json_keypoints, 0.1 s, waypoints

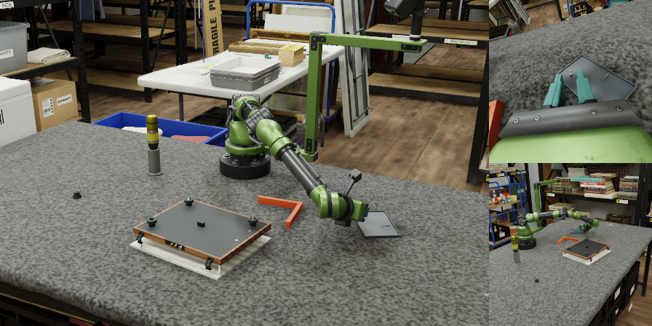R 207 443 42, -90 11 -42, 12 99 0, 26. Camera 1615 794 731, -84 -41 -36, -44 90 1
{"arm": {"points": [315.4, 430.0, 92.4, 204.4, 420.6, 42.1, 210.1, 466.3, 42.0]}}

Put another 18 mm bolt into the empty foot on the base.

{"arm": {"points": [309.6, 430.9, 90.0, 199.4, 428.7, 40.0, 203.4, 460.5, 40.0]}}
